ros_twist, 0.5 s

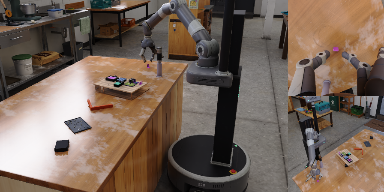R 593 -383 70, 0 0 -100, -65 -76 0, 36, tips 0 -31 176, 30 125 157, 0 29 178, -30 125 157. Base. Camera -168 1866 751, 31 -87 -39, -94 -33 -2

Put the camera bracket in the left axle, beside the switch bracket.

twist: {linear: {x: 0.000, y: 0.001, z: -0.070}, angular: {x: -0.01, y: 0.00, z: 0.03}}
gripper: {position: 0.036}
thumb: {thumb_x: 0.000, thumb_y: 0.000, thumb_z: 0.000}
index: {index_x: 0.000, index_y: 0.000, index_z: 0.000}
middle: {middle_x: 0.000, middle_y: 0.000, middle_z: 0.000}
ring: {ring_x: 0.000, ring_y: 0.000, ring_z: 0.000}
cmd_vel: {linear: {x: 0.000, y: 0.000}, angular: {z: 0.000}}
